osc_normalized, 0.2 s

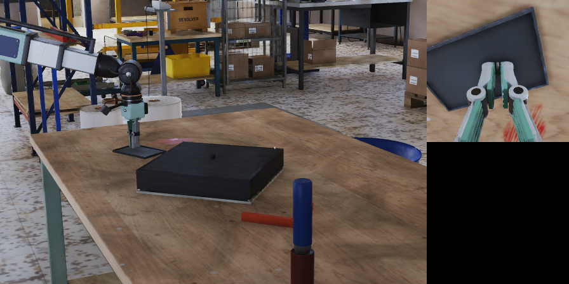R 609 -242 28, 1 0 -100, -14 99 0, 6. Base. Camera -26 -2357 583, 38 89 -25, 92 -40 -2

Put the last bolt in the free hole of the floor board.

[0.000, -0.001, 0.003, 0.000, -0.001, 0.198, 1.00, 0.000, 0.000, 0.000]
